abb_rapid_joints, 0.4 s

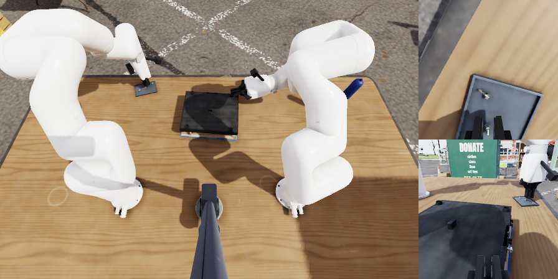R joints 24 42 -32 115 86 103 -155, 504 -126 95, -15 97 -18, 99 15 0, 6. L joints -4 30 5 107 -3 42 -55, 618 326 48, 0 0 -100, -84 -54 0, 10. Head 0 63. Camera -97 0 788, 45 0 -89, 0 -100 0
T_ROB_R: MoveAbsJ [23.9,41.7,-31.5,115.0,86.5,103.2,-155.2], vmax, fine, tool0;
T_ROB_R: g_MoveTo 5.8;
T_ROB_L: MoveAbsJ [-3.7,30.2,4.6,107.4,-3.4,42.3,-54.6], vmax, fine, tool0;
T_ROB_L: g_MoveTo 10.3;
Set_head [-0.1,63.0];

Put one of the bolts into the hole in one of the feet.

T_ROB_R: MoveAbsJ [23.8,41.8,-31.5,115.0,86.5,103.2,-155.3], vmax, fine, tool0;
T_ROB_R: g_MoveTo 20.8;
Set_head [-0.2,63.0];
